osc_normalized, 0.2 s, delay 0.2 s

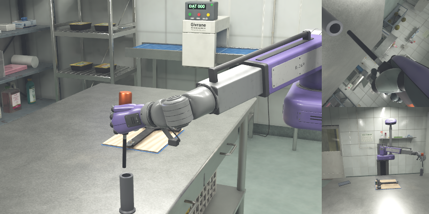R 560 477 257, 64 -75 -16, 72 66 -21, 0, tips 35 66 101, 19 31 74, 6 29 74, -8 25 71, -20 28 71. Base. Camera -14 1542 652, 37 -88 -28, -92 -38 -1

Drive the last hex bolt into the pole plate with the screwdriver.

[-0.004, 0.007, 0.048, 0.000, 0.000, 0.000, 1.00, 0.007, -0.002, 0.002, 0.000, 0.000, 0.000, 0.000, 0.000, 0.000, 0.000, 0.000, 0.000, 0.000, 0.000, 0.000, 0.000, 0.000, 0.000]
